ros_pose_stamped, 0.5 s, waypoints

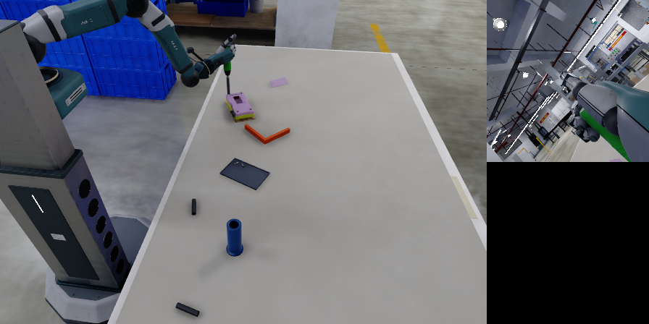R 597 -492 1011, 98 -13 17, -17 -96 21, 0, tips 67 94 80, 21 38 72, 5 36 70. Base. Camera -753 -731 1551, 74 10 -66, 13 -99 0
pose: {position: {x: 0.5969, y: -0.4919, z: 1.0106}, orientation: {x: 0.645, y: 0.026, z: 0.752, w: 0.133}}
gripper: {position: 0.0000}
thumb: {thumb_x: 0.0672, thumb_y: 0.0942, thumb_z: 0.0796}
index: {index_x: 0.0215, index_y: 0.0381, index_z: 0.0724}
middle: {middle_x: 0.0048, middle_y: 0.0357, middle_z: 0.0700}
base: {forward: 0.0000, left: 0.0000, turn_left: 0.000}

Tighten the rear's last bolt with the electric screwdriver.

pose: {position: {x: 0.5958, y: -0.4928, z: 1.0073}, orientation: {x: 0.643, y: 0.026, z: 0.754, w: 0.132}}
thumb: {thumb_x: 0.0649, thumb_y: 0.0955, thumb_z: 0.0800}
index: {index_x: 0.0216, index_y: 0.0397, index_z: 0.0660}
middle: {middle_x: 0.0048, middle_y: 0.0388, middle_z: 0.0612}
